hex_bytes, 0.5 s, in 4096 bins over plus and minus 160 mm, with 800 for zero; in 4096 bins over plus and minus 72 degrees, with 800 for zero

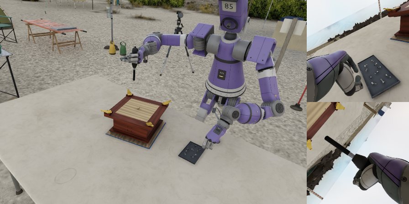R -136 337 1036, -94 5 -34, 34 7 -94, 0, tips 16 36 123, 18 44 123, 6 43 74, -10 39 72. L 328 707 812, -18 98 6, 61 6 79, 3, tips 18 -34 107, 18 -60 107, 7 -43 74, -10 -40 66. Base. Camera 763, 4 49 87, 100 -7 0

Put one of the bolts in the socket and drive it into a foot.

800800800800800800FFF80080080080080080080080080080080080096682E9A878B7FD7F9F7A800800800800800800800800800800800800800800800
